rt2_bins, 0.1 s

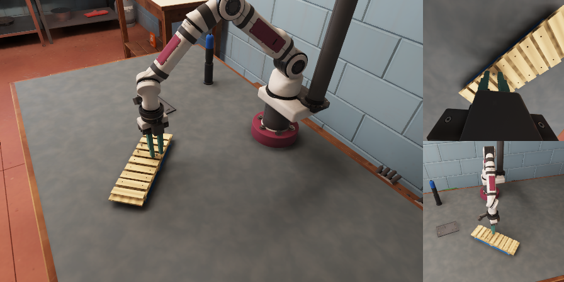R 441 -68 50, 0 0 -100, 100 3 0, 18. Camera 667 580 685, -42 -63 -66, -85 53 4

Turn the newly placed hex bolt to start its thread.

0 128 128 128 128 128 128 248
